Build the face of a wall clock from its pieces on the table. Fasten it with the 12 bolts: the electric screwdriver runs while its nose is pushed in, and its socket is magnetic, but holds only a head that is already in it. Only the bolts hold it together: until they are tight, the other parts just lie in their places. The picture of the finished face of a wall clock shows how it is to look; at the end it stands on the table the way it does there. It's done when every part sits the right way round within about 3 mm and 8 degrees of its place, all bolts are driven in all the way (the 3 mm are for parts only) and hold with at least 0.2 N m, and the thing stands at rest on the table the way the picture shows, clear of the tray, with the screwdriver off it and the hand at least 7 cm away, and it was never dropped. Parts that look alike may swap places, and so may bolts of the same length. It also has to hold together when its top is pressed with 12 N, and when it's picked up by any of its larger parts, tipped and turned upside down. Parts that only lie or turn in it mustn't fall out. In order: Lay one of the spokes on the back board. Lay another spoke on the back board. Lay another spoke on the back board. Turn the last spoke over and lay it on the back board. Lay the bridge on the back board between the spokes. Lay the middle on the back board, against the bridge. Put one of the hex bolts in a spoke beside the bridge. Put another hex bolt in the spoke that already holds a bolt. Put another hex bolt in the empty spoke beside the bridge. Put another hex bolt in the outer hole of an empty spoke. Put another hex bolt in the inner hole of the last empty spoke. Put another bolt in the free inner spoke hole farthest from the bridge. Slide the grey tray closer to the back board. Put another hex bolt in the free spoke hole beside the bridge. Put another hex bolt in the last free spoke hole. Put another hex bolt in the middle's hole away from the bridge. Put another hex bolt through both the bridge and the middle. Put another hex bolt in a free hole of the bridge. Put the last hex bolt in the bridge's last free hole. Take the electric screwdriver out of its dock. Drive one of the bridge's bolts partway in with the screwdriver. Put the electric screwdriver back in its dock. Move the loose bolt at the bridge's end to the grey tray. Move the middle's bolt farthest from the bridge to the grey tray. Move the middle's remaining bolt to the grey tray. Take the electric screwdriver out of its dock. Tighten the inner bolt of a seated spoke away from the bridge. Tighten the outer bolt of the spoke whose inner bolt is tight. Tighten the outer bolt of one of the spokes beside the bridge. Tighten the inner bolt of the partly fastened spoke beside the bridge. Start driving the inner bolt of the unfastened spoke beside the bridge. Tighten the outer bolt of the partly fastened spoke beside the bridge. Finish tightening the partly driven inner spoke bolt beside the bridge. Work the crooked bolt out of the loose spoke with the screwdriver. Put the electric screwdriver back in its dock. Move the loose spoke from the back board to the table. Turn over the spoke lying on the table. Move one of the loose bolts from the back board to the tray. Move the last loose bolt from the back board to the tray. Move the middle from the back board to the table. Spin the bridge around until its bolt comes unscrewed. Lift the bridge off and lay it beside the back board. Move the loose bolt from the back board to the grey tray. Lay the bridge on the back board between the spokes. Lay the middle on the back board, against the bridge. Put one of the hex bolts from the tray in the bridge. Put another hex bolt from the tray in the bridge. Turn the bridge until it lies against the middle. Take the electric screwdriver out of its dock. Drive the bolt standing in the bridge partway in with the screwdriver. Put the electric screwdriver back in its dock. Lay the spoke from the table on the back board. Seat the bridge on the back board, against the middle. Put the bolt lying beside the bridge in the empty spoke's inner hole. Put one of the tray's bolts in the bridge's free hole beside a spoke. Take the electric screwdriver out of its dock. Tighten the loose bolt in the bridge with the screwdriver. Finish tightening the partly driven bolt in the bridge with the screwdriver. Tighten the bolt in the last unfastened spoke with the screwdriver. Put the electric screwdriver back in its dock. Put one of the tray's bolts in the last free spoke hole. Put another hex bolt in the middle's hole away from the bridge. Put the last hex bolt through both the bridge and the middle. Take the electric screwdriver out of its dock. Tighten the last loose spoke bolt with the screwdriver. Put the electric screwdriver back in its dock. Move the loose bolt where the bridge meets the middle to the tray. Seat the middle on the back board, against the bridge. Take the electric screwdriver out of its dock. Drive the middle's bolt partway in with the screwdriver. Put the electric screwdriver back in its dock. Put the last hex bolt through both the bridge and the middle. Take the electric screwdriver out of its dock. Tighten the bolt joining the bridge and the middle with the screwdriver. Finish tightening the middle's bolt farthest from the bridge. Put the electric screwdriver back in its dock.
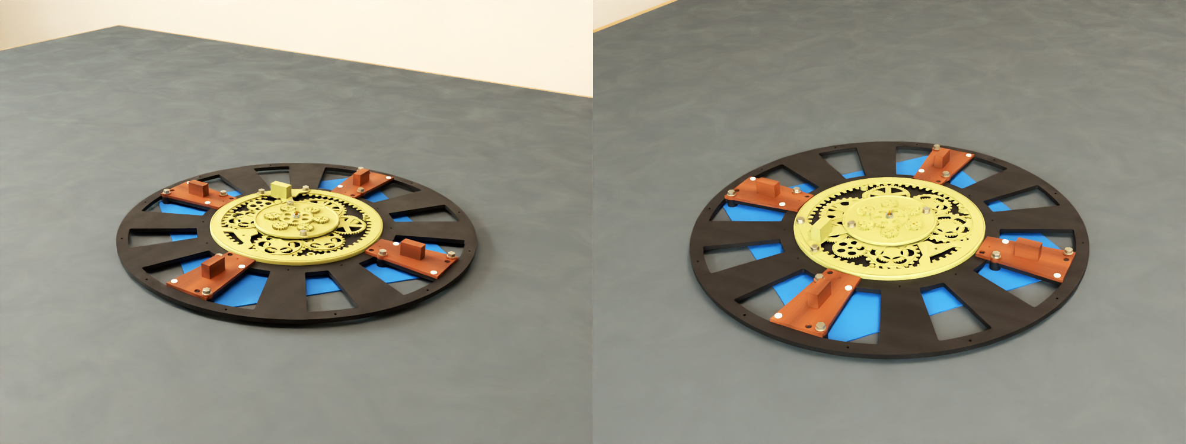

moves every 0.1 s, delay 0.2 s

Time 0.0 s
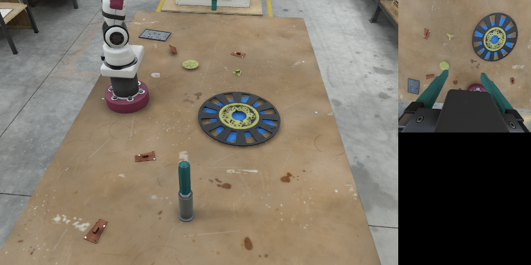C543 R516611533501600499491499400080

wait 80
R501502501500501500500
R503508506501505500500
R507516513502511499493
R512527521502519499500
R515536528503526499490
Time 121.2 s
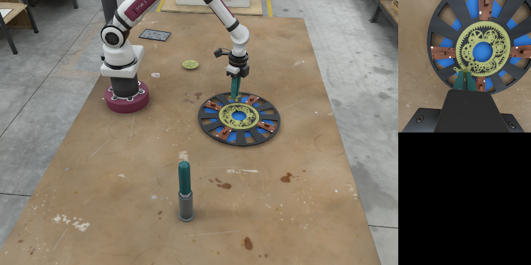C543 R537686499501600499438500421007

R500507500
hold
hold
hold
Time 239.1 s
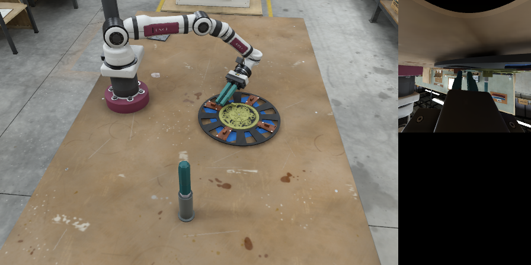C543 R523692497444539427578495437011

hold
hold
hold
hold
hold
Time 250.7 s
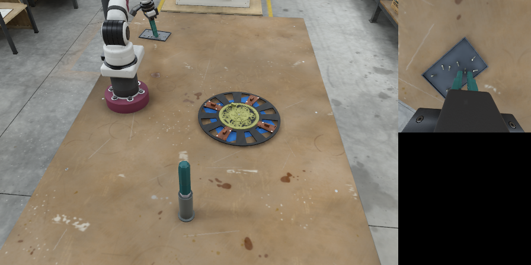C543 R446695640517598509548500412011

hold
R500501500500500500489
hold
hold
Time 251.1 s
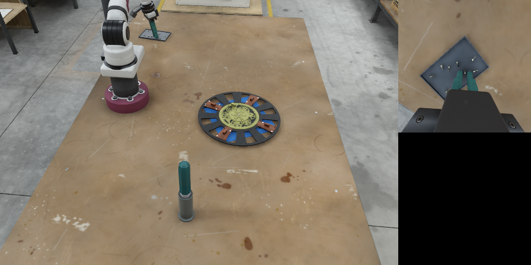C543 R446696640517598509548500412011

hold
hold
hold
hold
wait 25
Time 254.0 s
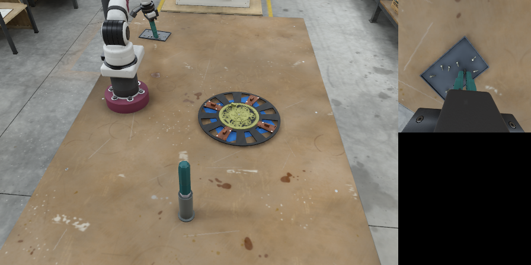C543 R446696640517598509548500412006

hold
R500498500
R500493499
R502487497499499500500
R509483490497497499500
R517483480494493497500
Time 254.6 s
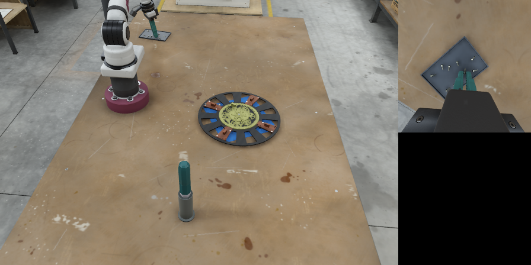C543 R446694640517598509548500412006

R528489467490489496500
R536495459486487495500
R540498455485486495500
R539499454484485496500
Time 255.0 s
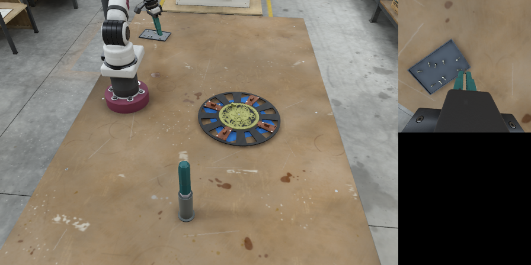C543 R455689630520598502558490419006

R538499454484485496500
R537498455483485496500
R537499454483485497500
R538499453483486498500
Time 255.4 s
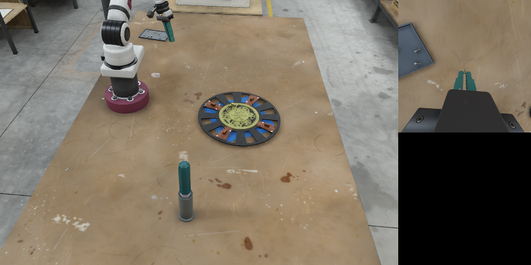C543 R471688612526596487573471438006

R539499452483486498500
R540499452483486499500
R539498453482486500500
R538497454482487500500
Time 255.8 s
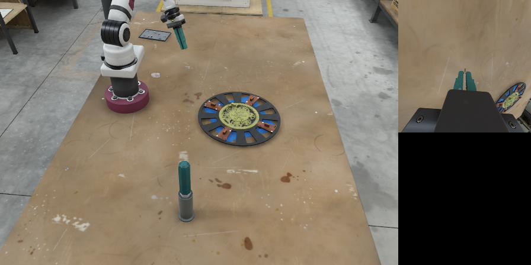C543 R488688593533590471583458462006

R538497453482487500500
R538498452482487501500
R538499454482488502500
R540499455481488503500
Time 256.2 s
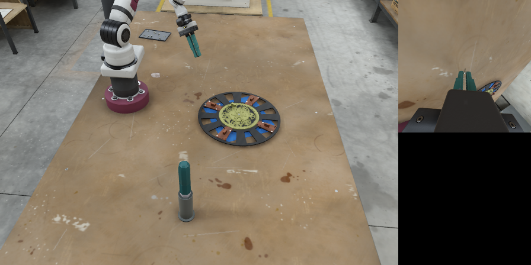C543 R504687574538582457588453489006

R541497455481488503500
R540497455481488503500
R538498455481489503500
R537498456481490504500
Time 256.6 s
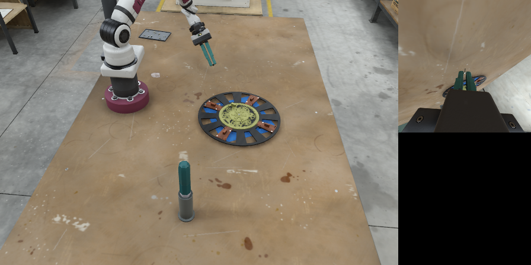C543 R518687558542573446590458513006

R538498455481490505500
R538498454481490505500
R537498455481491506500
R537498457481492506500
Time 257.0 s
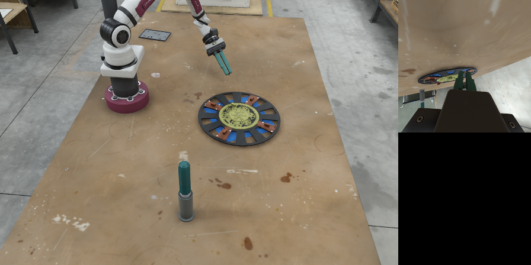C543 R534686540546560435589470535006

R535498459481493506500
R530501464483494505500
R521507474489495503500
R512511485494497502500
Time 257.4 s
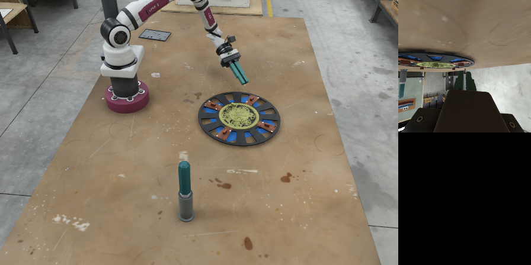C543 R551686520549544425586493551006

R505511495497498501500
R502509499
hold
hold
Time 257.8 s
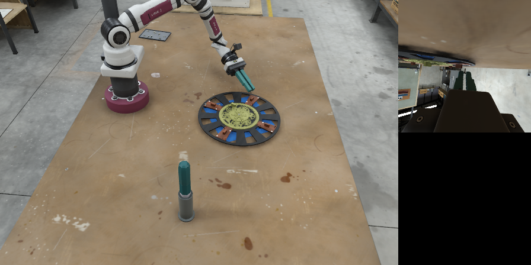C543 R556690515550539423584499554006

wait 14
R500501500
R500502499500499500500
R500503499500498500500
hold
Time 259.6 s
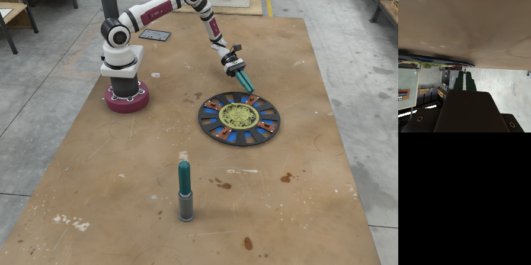C543 R556691515551539423584499555006

R500501500
hold
hold
hold
hold
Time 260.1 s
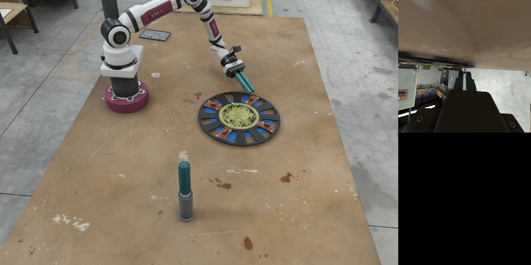C543 R556691515552539424583499556006

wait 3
R500502500
R500503500
R500504500
R500504500
R500503500
R500502500
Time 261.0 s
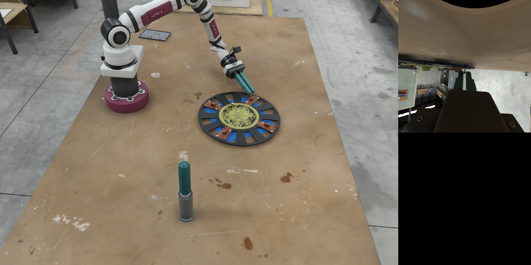C543 R556693515552539424583499556006

hold
R500501500
hold
hold
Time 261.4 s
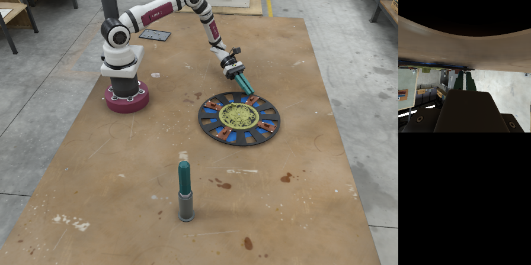C543 R556693515552539424583499556006

hold
hold
hold
hold
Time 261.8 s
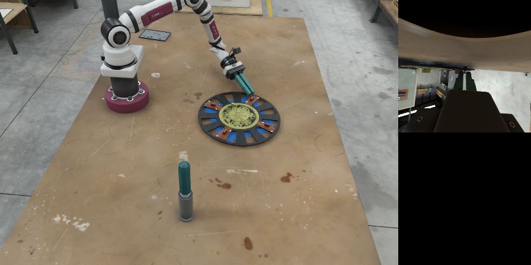C543 R556693515552538424583499556006

hold
hold
hold
R500501500500500500509
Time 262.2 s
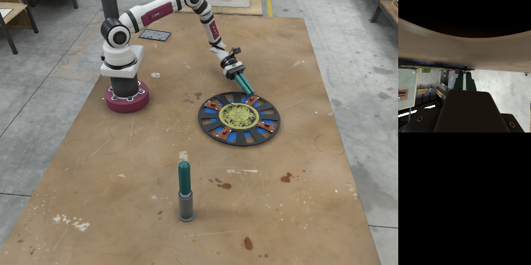C543 R556693515552538424583499556006

hold
hold
R500500500
R500500500501500500514
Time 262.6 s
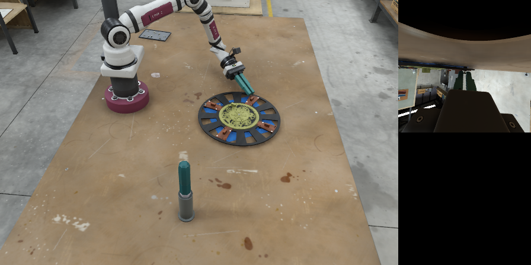C543 R556693515552538424583499556007

R500500500501500500504
R500500500500500500497
hold
R500500500500500500497
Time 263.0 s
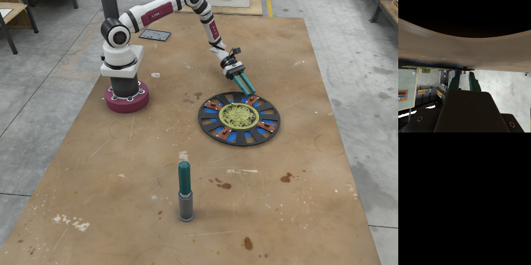C543 R556694515552539424583499556021

hold
hold
R500500500500500500497
hold
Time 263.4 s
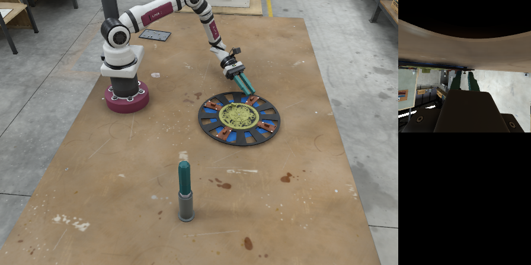C543 R556694515552539424583499556014

hold
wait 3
R500498500
R500496500
R500494500
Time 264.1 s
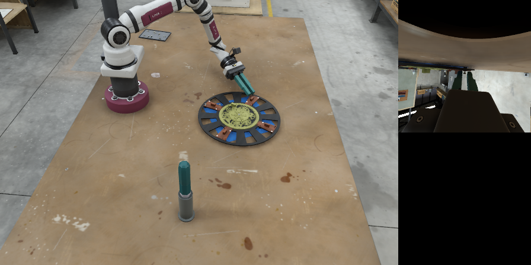C543 R556694515552539424583499556011

R500492500
R500493500
hold
hold
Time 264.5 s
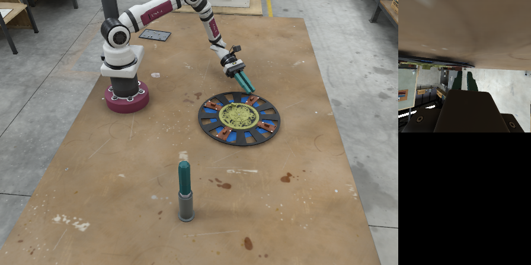C543 R556691515552539424583499556011

hold
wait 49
R498496502501500500500
R496492505502501499500
R489491515507503496500
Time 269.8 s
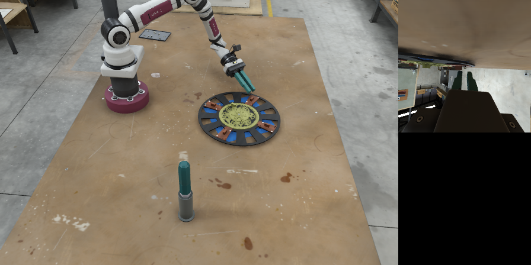C543 R556690515552539424583499556011

R481493525512506493500
R474496536517508490500
R470500542520510488500
R467502545521511488500
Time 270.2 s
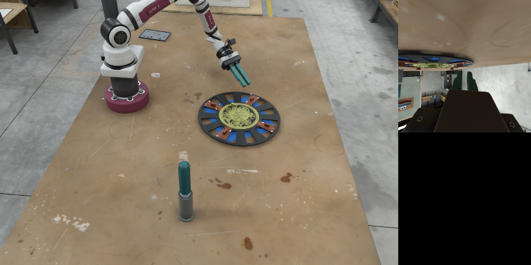C543 R550687522551545427585486551011

R466502545521512489500
R466501545521513490500
R466501545522514490500
R466501546522515490500
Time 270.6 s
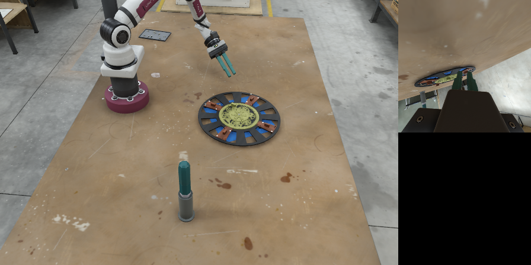C543 R536687541549557434586459529011

R466500546521516491500
R466501546521516492500
R466501546521516493500
R466502546520517493500
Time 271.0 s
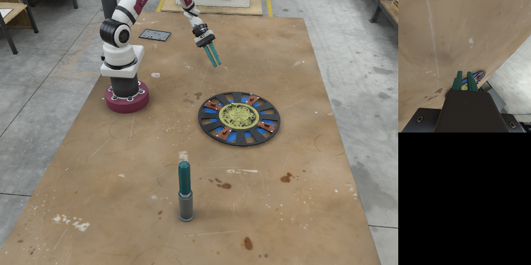C543 R522686559546569443582443496011

R466502547520518494500
R466501547520519495500
R467500548520519495500
R467501547519519496500
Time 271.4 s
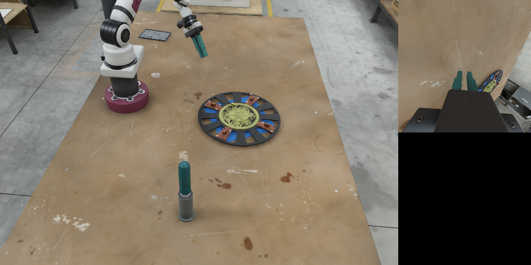C543 R509686575542577452572440466011

R467501547519520497500
R467501547519520497500
R467501548519521498500
R466502548518521499500
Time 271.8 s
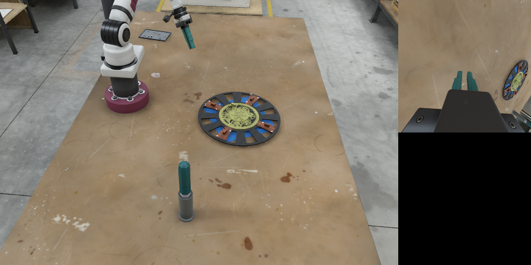C543 R493686596535587465551451429011

R465501546518521500500
R464500547517521500500
R465500548517522501500
R466500548517522502500
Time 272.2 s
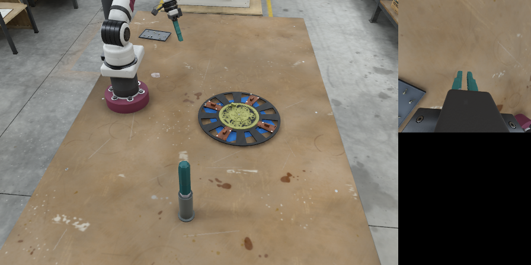C543 R478687615529593478525471408011

R468500546516522503500
R473504540514519503500
R478509533511515503500
R486511521507509502500
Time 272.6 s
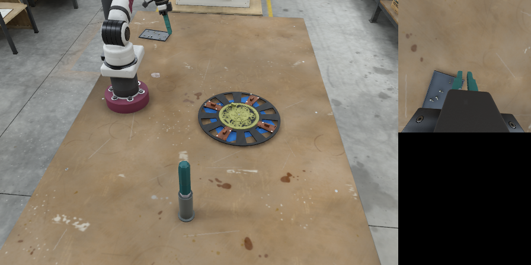C543 R464687634522597491495491400011

R494511510
R498508503
hold
R500500500501500500500
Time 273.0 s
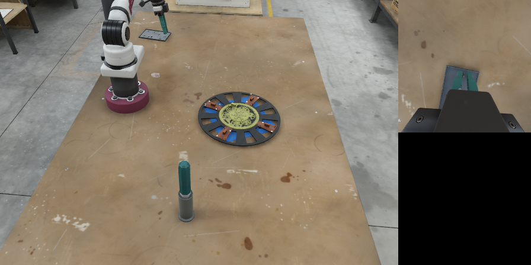C543 R459691640519598495484499401011

hold
hold
R500500501
hold
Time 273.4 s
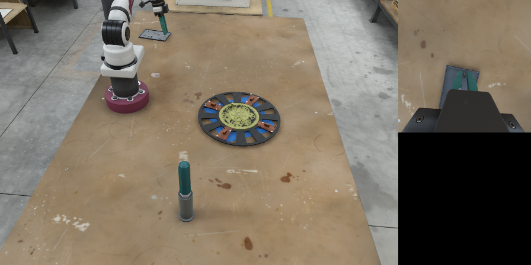C543 R459691640519598496484500401011

hold
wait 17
R497502500
R492506501
R489508501
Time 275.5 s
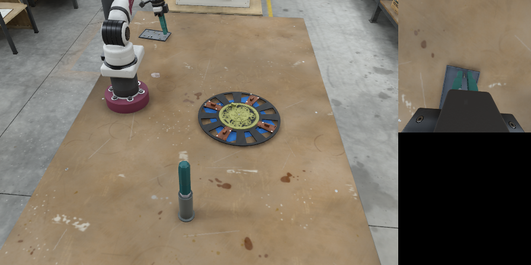C543 R459691641519598497484500401011

R491508501
R495507501
R498506501
R499505500
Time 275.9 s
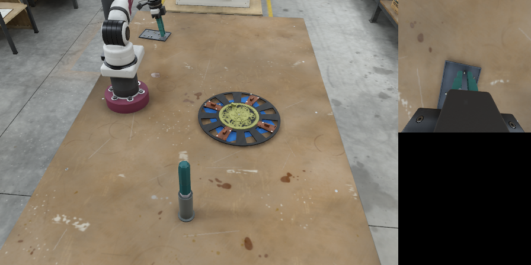C543 R455695641519598496484500401011

R500504500
R500503500
R500501500499500500489
hold
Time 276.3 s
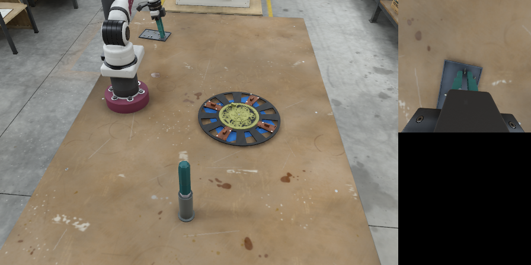C543 R455696641519598497484500401011

R500501500500500500500
hold
hold
hold
